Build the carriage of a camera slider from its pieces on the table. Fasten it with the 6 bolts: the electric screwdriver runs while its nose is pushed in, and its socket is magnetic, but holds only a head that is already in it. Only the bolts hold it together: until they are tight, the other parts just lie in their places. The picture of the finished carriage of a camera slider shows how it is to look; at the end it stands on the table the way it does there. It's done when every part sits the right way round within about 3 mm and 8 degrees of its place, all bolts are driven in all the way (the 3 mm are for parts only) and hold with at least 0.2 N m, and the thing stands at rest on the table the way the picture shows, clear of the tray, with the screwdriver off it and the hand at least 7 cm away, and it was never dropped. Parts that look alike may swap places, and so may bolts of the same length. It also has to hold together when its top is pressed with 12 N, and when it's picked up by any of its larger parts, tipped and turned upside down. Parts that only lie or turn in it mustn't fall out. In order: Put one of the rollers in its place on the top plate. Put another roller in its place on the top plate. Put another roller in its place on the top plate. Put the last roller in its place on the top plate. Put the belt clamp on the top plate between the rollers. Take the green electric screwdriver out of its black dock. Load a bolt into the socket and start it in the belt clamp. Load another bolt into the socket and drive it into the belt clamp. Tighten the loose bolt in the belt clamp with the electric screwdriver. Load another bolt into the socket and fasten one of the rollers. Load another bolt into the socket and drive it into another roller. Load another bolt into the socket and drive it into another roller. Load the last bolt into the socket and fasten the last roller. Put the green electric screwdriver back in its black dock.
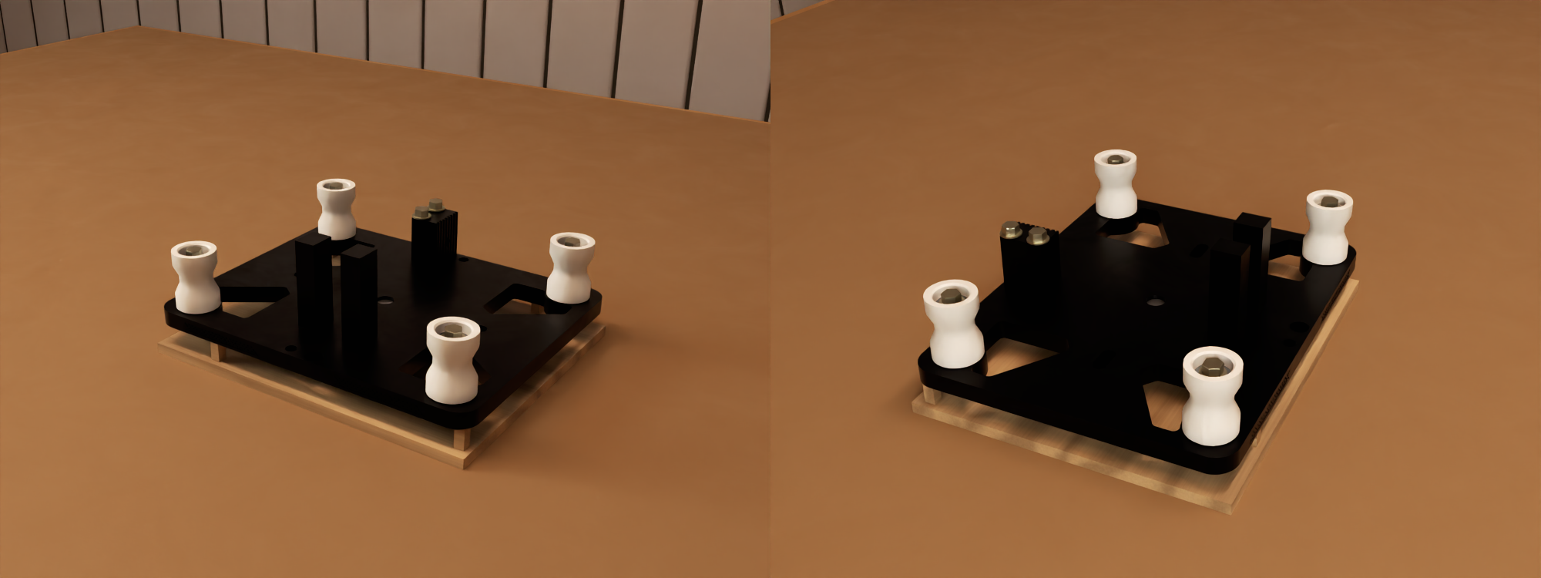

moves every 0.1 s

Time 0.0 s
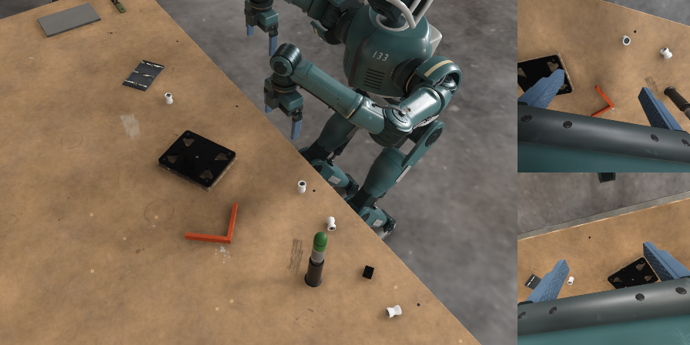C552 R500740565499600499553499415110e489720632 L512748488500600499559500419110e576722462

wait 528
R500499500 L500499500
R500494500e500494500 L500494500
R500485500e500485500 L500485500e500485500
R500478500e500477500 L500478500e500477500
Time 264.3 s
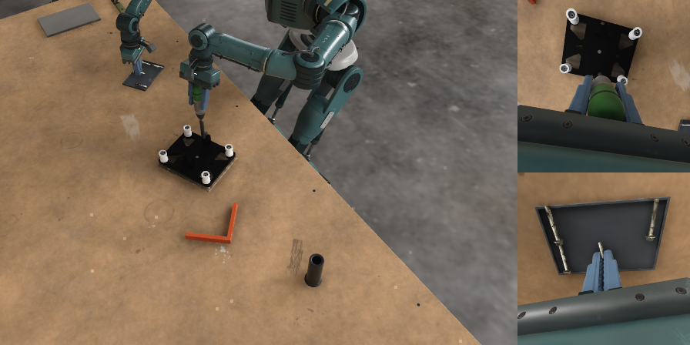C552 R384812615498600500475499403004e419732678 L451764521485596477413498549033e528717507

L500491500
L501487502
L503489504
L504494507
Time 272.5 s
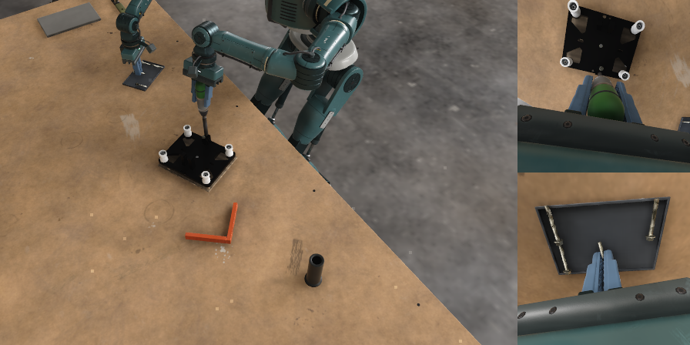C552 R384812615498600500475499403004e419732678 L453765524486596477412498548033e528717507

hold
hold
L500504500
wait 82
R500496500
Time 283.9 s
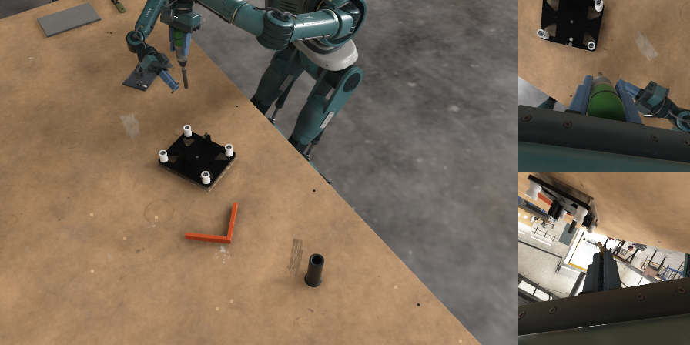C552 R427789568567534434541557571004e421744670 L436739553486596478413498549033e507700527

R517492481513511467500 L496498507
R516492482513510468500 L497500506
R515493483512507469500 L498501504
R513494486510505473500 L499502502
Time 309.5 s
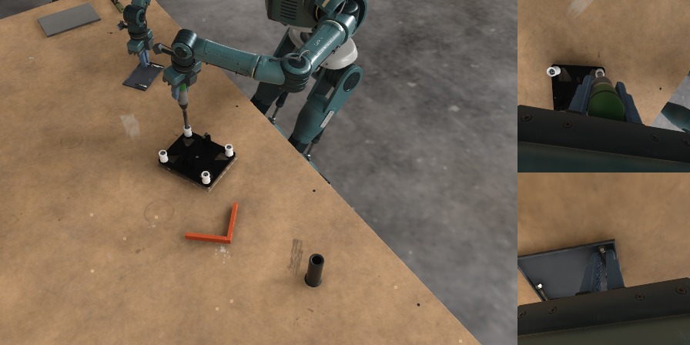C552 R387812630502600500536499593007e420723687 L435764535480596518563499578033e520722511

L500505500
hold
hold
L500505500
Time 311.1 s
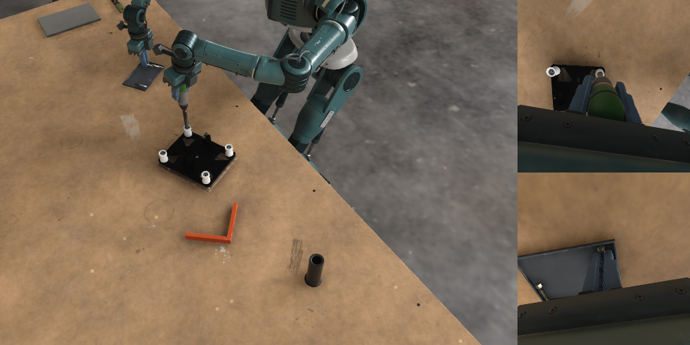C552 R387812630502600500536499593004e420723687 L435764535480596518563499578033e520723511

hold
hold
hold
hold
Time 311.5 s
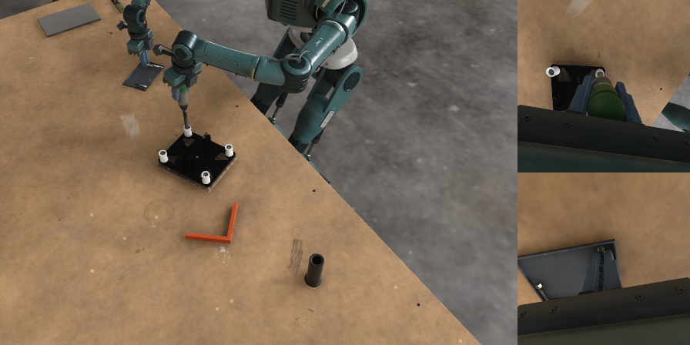C552 R387812630502600500536499593004e420723687 L435765535480596518563499578033e520723511

hold
L500505500
hold
hold
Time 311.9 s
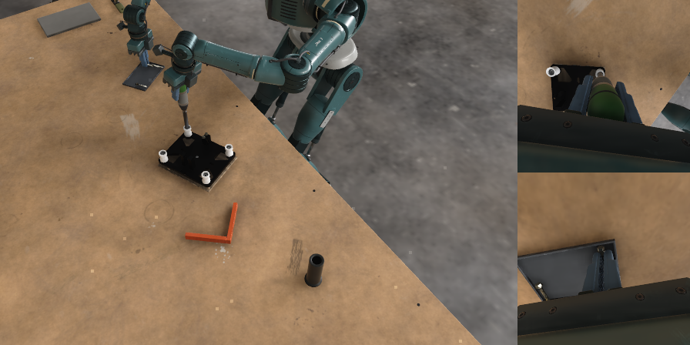C552 R387812630502600500536499593004e420723687 L435765535480596518563498578033e520723511

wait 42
R500499500
R500496500 L500504500
R500491498500499500500 L500503500
R501485496499498499500 L500502500
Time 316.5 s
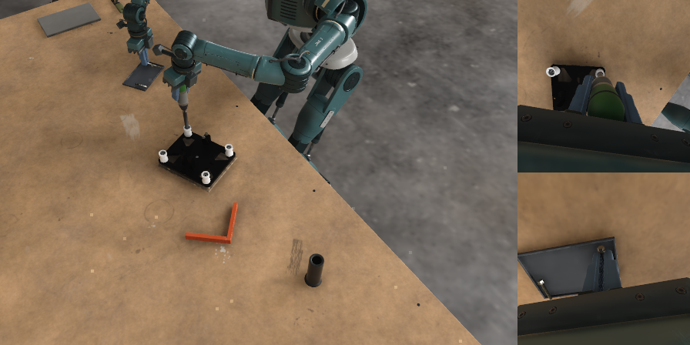C552 R387809630502600500535499594004e420722688 L435764535481596518563498578033e520723511

R504482492496494498500 L500501500
R509482488493489497500 L500499500
R513484482490483497500 L500497500
R517486474486477497500 L500493500
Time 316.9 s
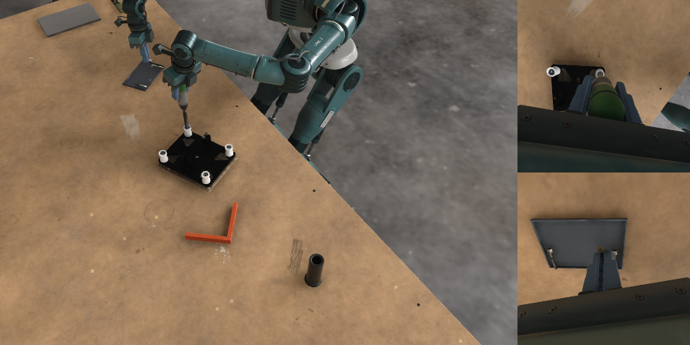C552 R391802624507599489517510598004e421721691 L435764535481596518563498578033e520723511

R521489469483473497500 L500488501
R523491468480471497500 L501483503
R524492468479470499500 L501484505
R523492467477471501500 L500484506
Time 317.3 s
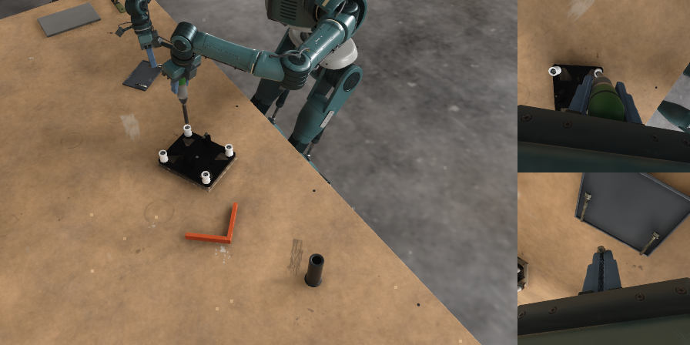C552 R401798609519592467475538589004e421725693 L435758536481596518563498578033e519720511

R523492466476472503500 L499483509
R522492467476473505500 L499482513
R522492467475474507500e500516497 L499481517
R522492468474475508500 L499480519
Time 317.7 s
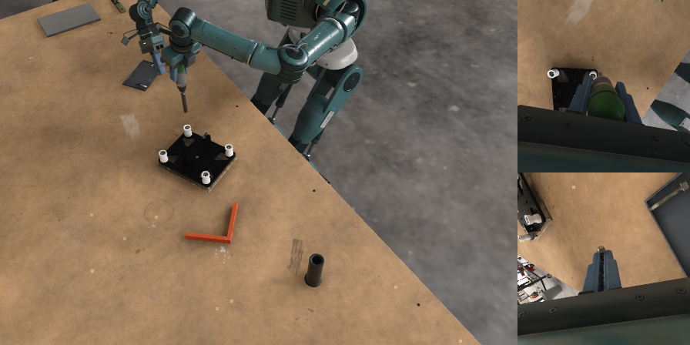C552 R410795594530578445442561554004e421731692 L435750542481596518563498578033e517717513

R522492469473477509500 L499480521
R522491469472478511500 L499479523
R522491469471480512500 L499482523
R521490468471482514500 L499485521
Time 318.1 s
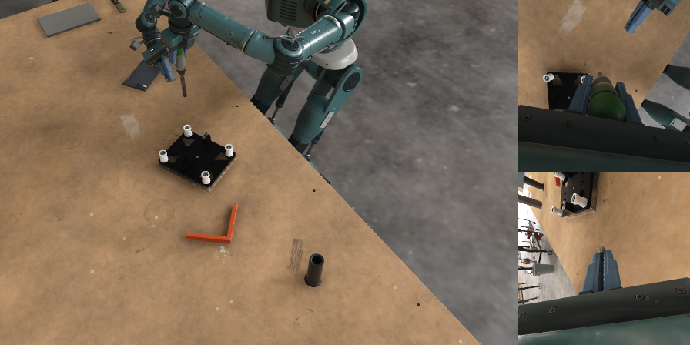C552 R419791580539557428422562506004e423742690 L434742552481596518563498578033e513712516

R521490468470484515500 L499489518
R521490469470486516500 L499491515
R520491470470488516500 L500493512
R520489471470490517500 L500495510
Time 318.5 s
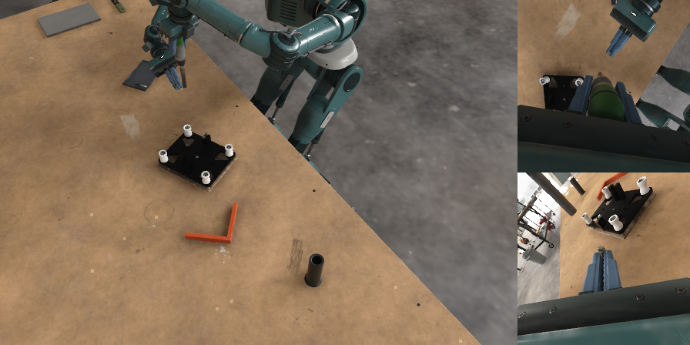C552 R428786567545532417413536467004e426756685 L434739558481596518563498578033e511710519

R519489473471493516500 L500499508
R516491477475495513500 L499502504
R512494483482496510500 L500503501
R508496488488498507500 L500503500
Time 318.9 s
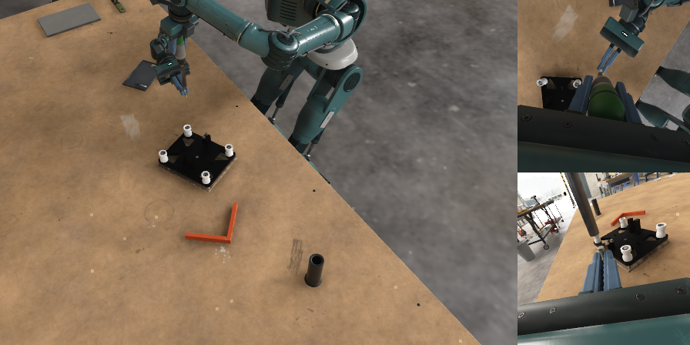C552 R435782558547512413412507453004e433769678 L434740559481596518563498578033e510710520

R505497494493499504500 L500503501
R502499498497500502500 L500502501
L500501500
R500500500
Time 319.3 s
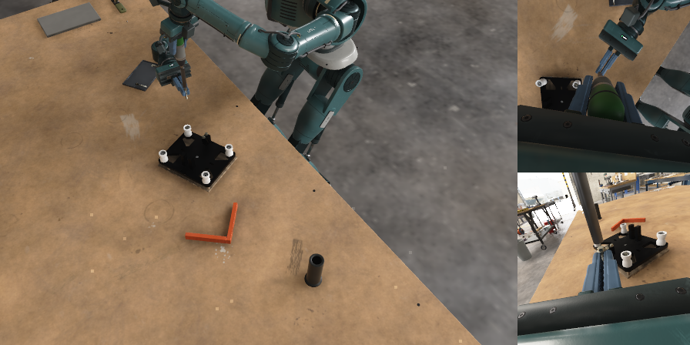C552 R435782557547510412412502453004e434772676 L434741560481596518563498578033e510711519

hold
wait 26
L500500500
L500502501
L500503501
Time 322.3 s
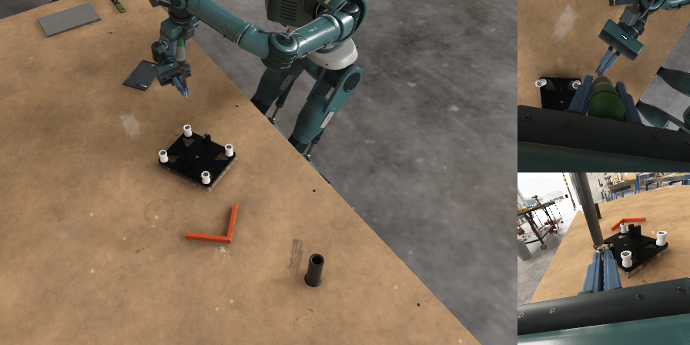C552 R435782557547510412412503453004e434772676 L434742560481596518563498578033e510711519

L500503500
L500502499
L500502499
L500502500
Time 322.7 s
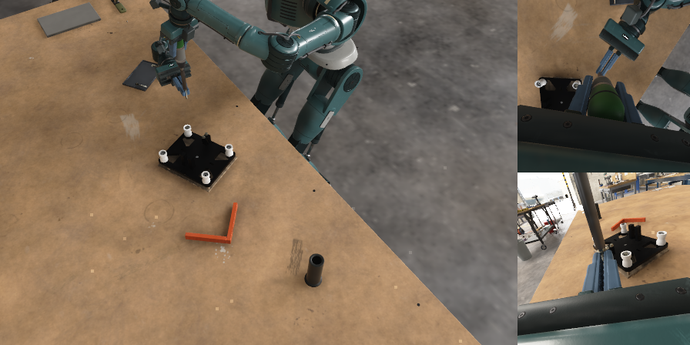C552 R435782557547510412412503453004e434772676 L434743559481596518563498578033e510712519

L500502500
L499502500500496500500
L499500499500484500500
L500499498500472501500
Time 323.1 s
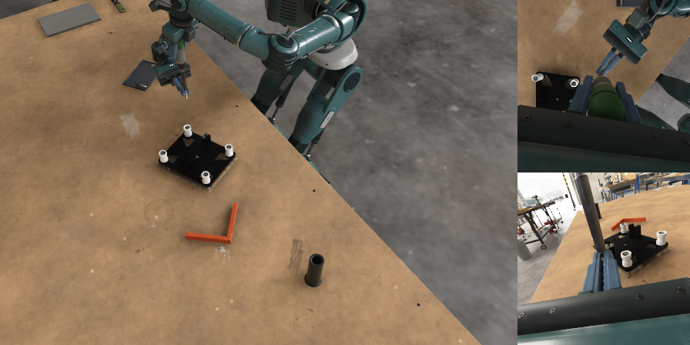C552 R435782557547510412412503453004e434772676 L433744559478596515550498587033e510712519

L500498498500467501500
L499499499499467500500
L498499500499467500500
L498499499500466501500
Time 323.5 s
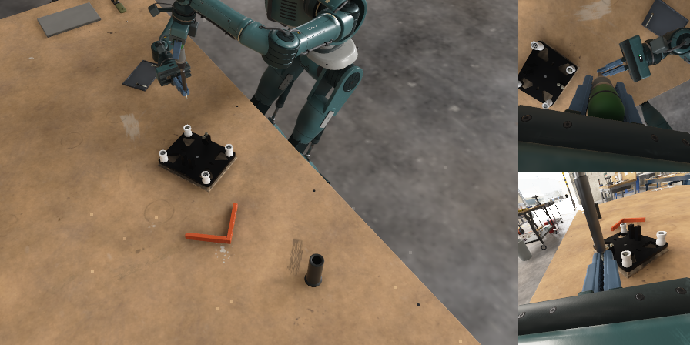C552 R435782557547510412412503453004e434772676 L433744558474596502503499600033e511709520

L499499497500466501500
L500499496500466501500e497489505
L501499497500466501500
L502498498499467501500
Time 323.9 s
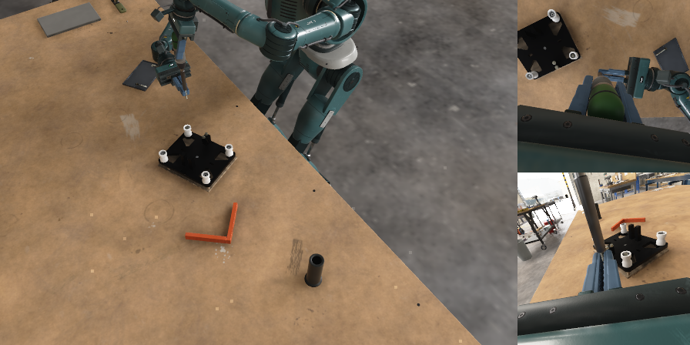C552 R435782557547510412412503453004e434771676 L434744556476596489454498589033e509705522

L502499498499467501500
L501498498500466501500
L501498498500466501500
L501499499499470501500
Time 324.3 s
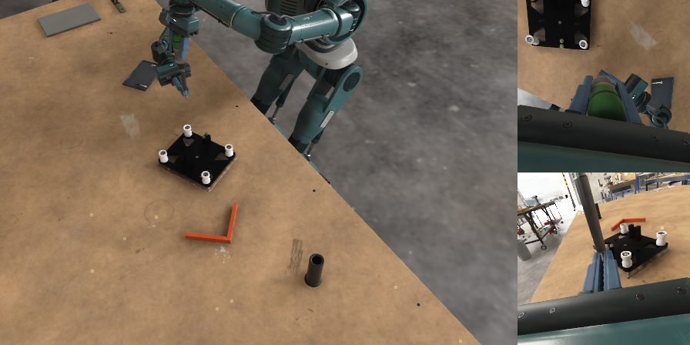C552 R435782557547510412412503453004e434771676 L435744555483596479418498557033e506702526

L501499499499483501500
hold
hold
hold
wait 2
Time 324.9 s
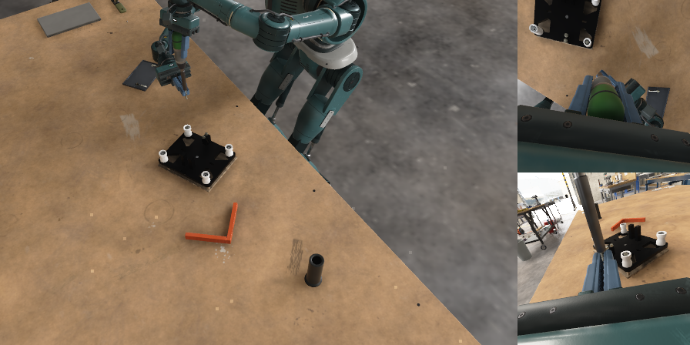C552 R435782557547510412412503453004e434771676 L435744555485596478413498549033e505702528

hold
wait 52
R501500500500500500514
R501500500500500500509
hold
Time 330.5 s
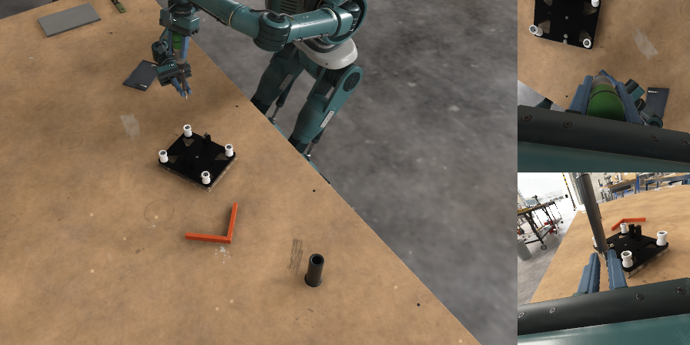C552 R436782557547510412412503453013e434771676 L435744555485596477413498549033e505702528

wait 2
L500498501
R499500501
R498500503
R497500506 L501498501
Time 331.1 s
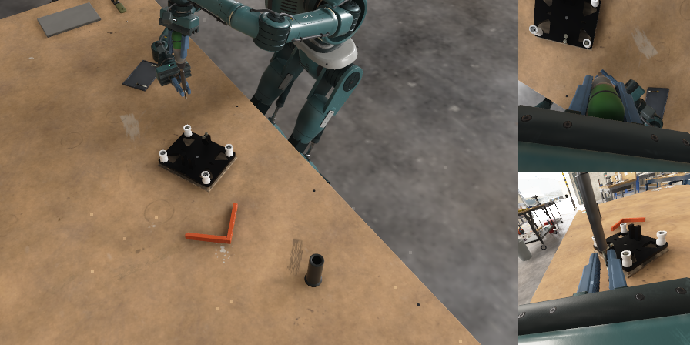C552 R435782558547510412412503453013e434771677 L435744555485596477413498549033e505701528

R494499511502500499500
R491500517505500498500 L500498500
R488502521510501495500 L500499499
R487504524515503491500 L500499499
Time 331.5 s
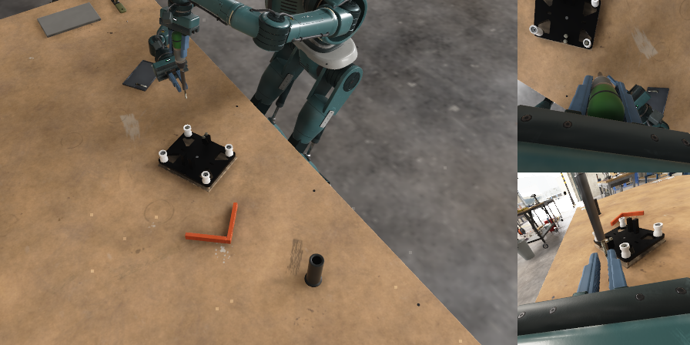C552 R432782564547515413412510454013e433768682 L435744555485596477413498549033e505701528

R486506525521505488500 L501499498
R486508525526506485500 L502499496
R486508525528508484500 L503498492
R486508526529511484500e487462515 L502498488
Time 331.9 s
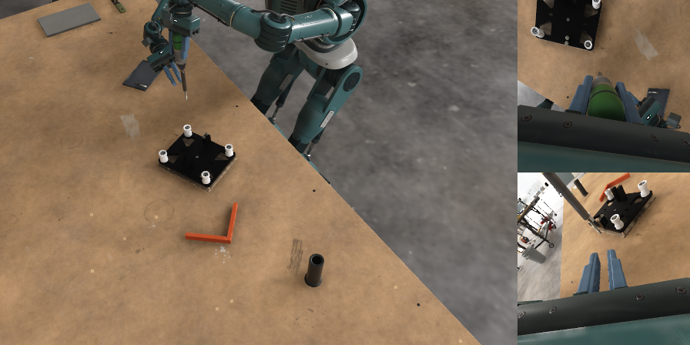C552 R425786575544536418413541472013e427755690 L435744553485596477413498549033e506701526

R486508527530513485500 L500499483
R485508527530515485500 L498499479
R485508526529517486500 L496500475501499500500
R485508526528518487500 L494500472
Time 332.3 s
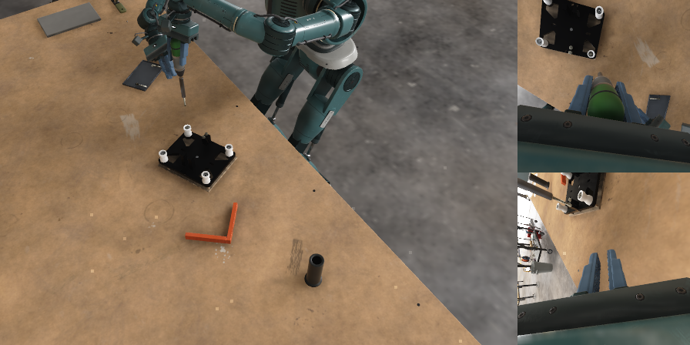C552 R419790586538561430423563513013e424741695 L435744545485596478413498549033e508703524

R485507527528520488500 L491500468500500500500
R485507527527522490500 L489501466
R485507526526523491500 L488501465
R485507527525525492500 L488500464
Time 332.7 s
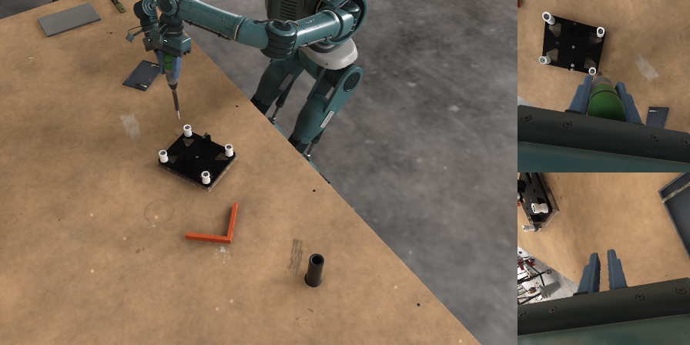C552 R412793598529580447445559559013e422731696 L430744530485596478413498549033e509704522

R485507528524526494500 L488500465
R486506528524527496500 L487501466
R486506528523528498500 L487501468
R486507527522529499500 L488502470
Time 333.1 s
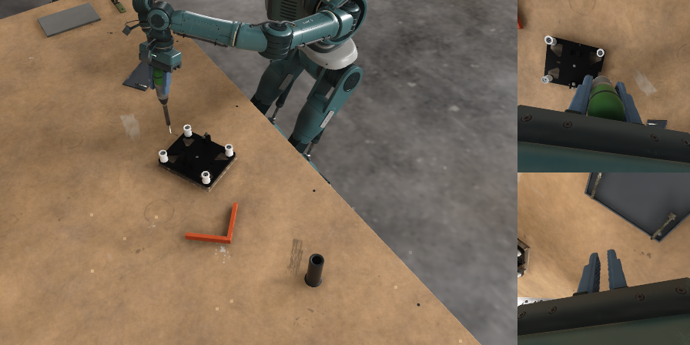C552 R406796611518593469480535592013e422724696 L425745515485596478413498549033e506706525

R486507527520529501500e499486494 L489502474
R485506527519529503500 L490502477e488502512
R487506524516525504500 L492504483
R489509519513521504500 L495505489
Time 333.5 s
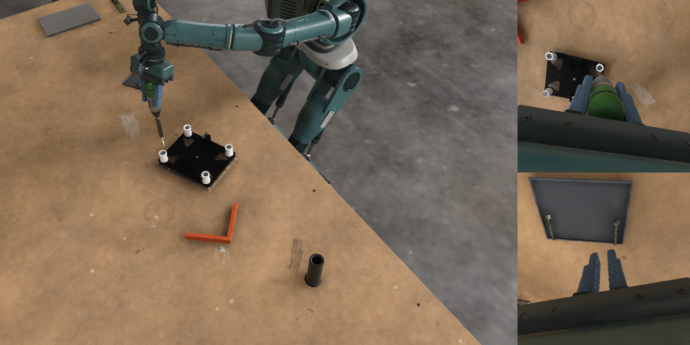C552 R401798622506599490519509598013e422718693 L421747505485596477413498549033e501707529

R493514514510516503500 L497508494
R496515509506510502500 L498506496
R499515505503505501500 L499505499
R500513502 L500504500
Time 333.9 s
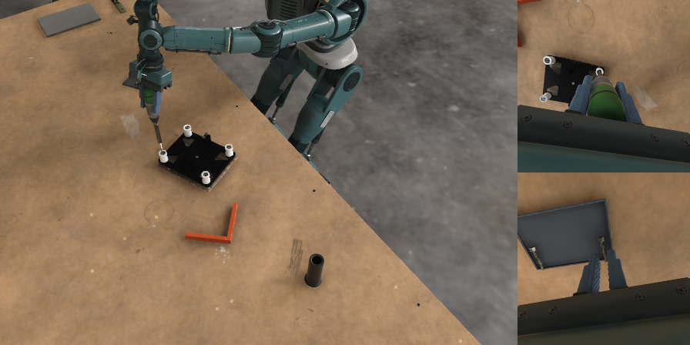C552 R399804627502600500535499594013e421720691 L420750503485596477413498549033e500709530

R500509500 L500504500
R500506500 L500503500
hold
hold
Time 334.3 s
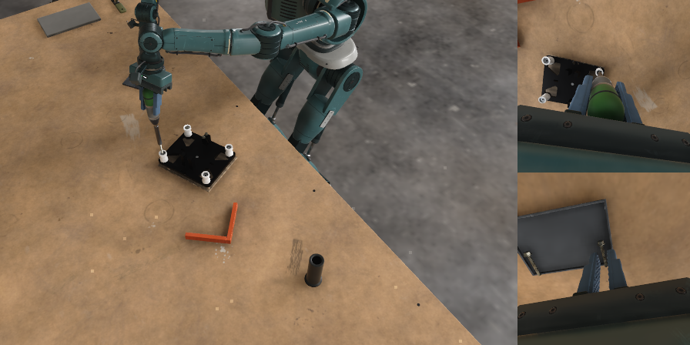C552 R399807627502600500535499594013e421721690 L420752503485596477413498549033e500710530

hold
hold
R500500500
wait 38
L501501501
L501503501
L501504501
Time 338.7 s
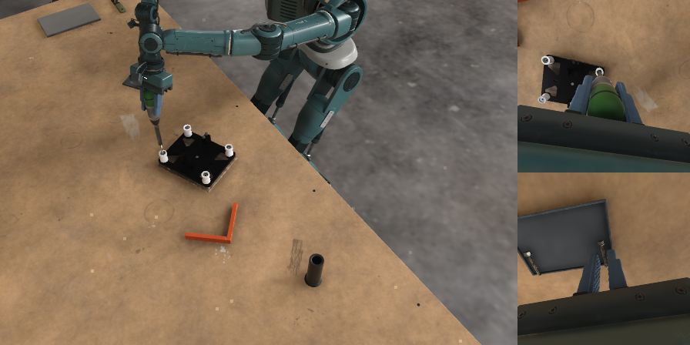C552 R399807627502600500535499594013e421721690 L420753503485596477413498549033e500710529

L500503501
L500502500
L501501500
L501501500
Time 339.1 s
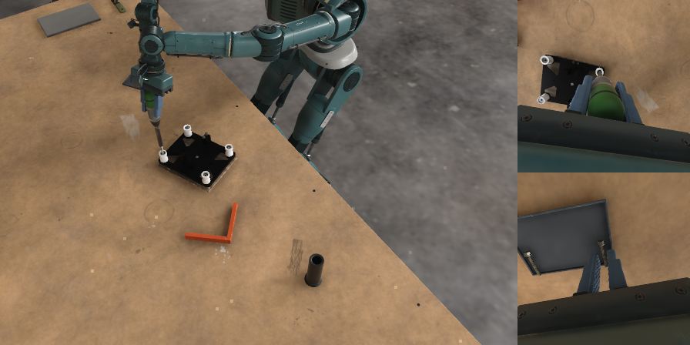C552 R399807627502600500535499594013e421721690 L420754503485596477413498549033e501711528

L500501500
L500502499
L500503500
L501504500
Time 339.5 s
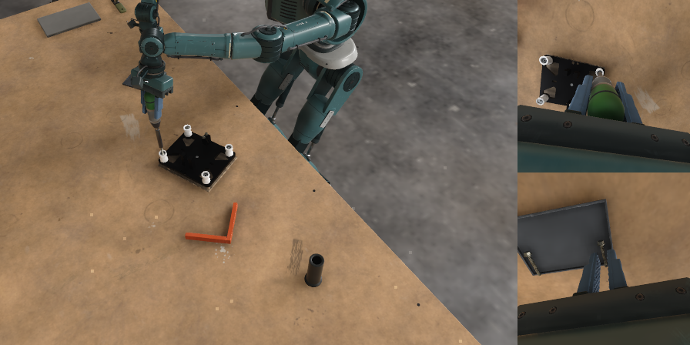C552 R399807627502600500535499594013e421721690 L420756503485596477413498549033e501712528

L501505501
L500505500
L500504500
L500504501
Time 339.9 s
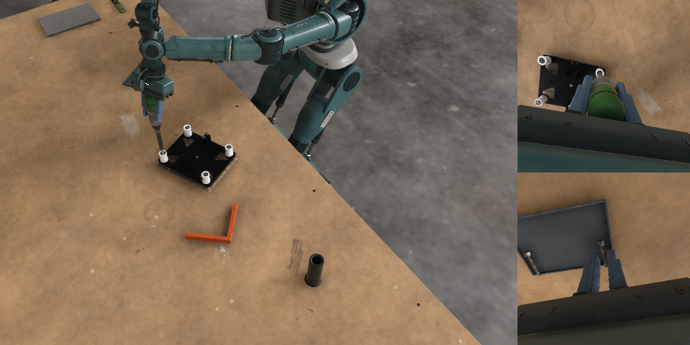C552 R399807627502600500535499594013e421721690 L420758503485596477413498549033e501713528

L500504501
L500504500
L500504500
L500504501
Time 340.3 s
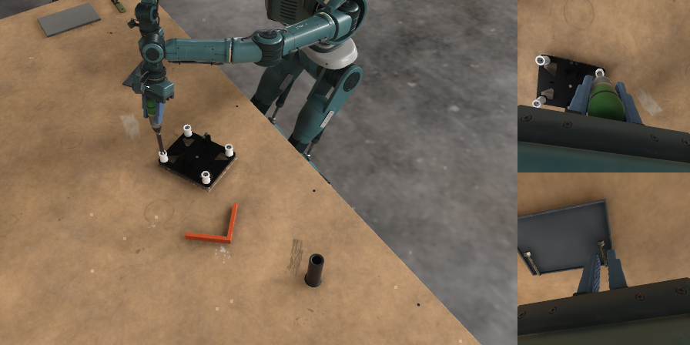C552 R399807627502600500535499594013e421721690 L420761503485596477413498549033e501714527

L500504501
L500503501
L501502500
L501501500
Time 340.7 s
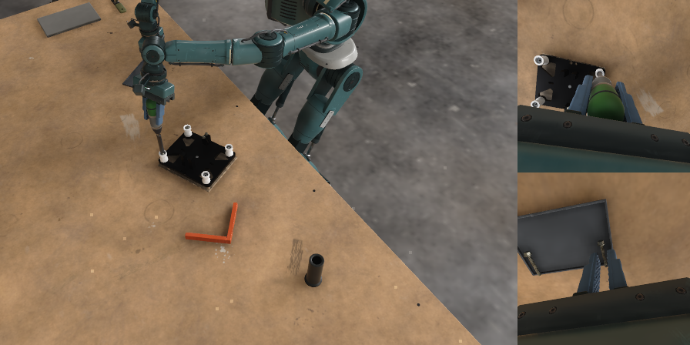C552 R399807627502600500535499594013e421721690 L420762503485596477413498549033e502715527

L500501500
L500501500
L500501500
hold
L500502500
hold
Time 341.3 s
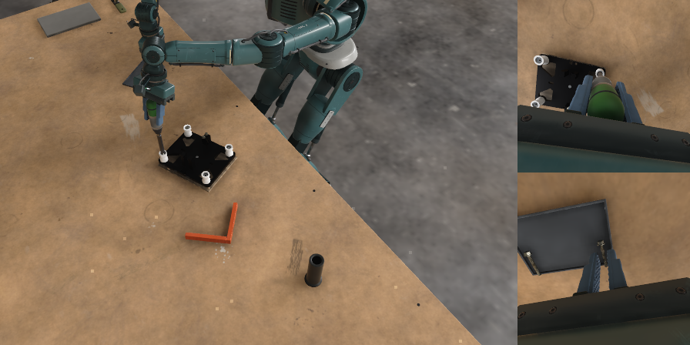C552 R399807627502600500535499594013e421721690 L420762503485596477413498549033e502715527

L500499500
hold
hold
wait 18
R500500500500500500497
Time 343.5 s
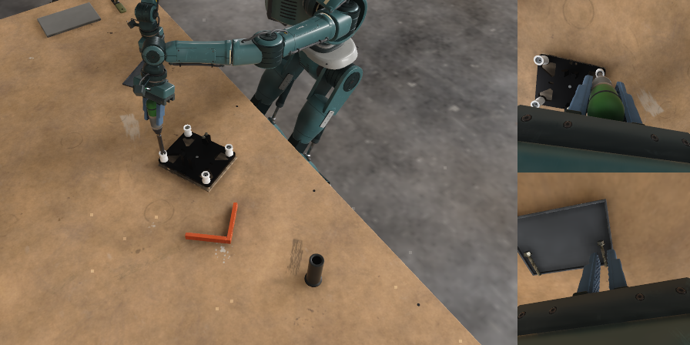C552 R399807627502600500535499594013e421721690 L420762503485596477413498549033e502715527

R500501500500500500506 L500500500
R500504500 L500501500
R500506500 L500503500
R500507500 L500505500
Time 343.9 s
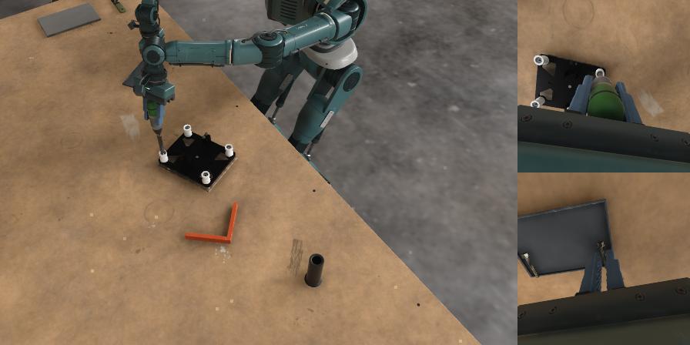C552 R399809627502600500535499594009e421722690 L420763503485596477413498549033e502715526

R500507499 L500506500
R499506499 L500506500
hold
hold
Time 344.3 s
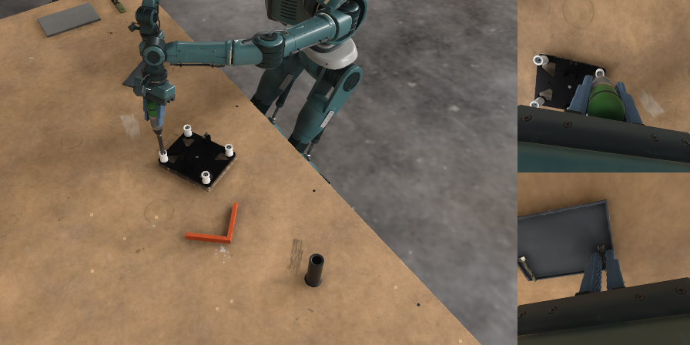C552 R398811627502600500535499594009e420723689 L420763503485596477413498549033e502715526

R500500498 L500505500
L500506500
R499501498
R499501498
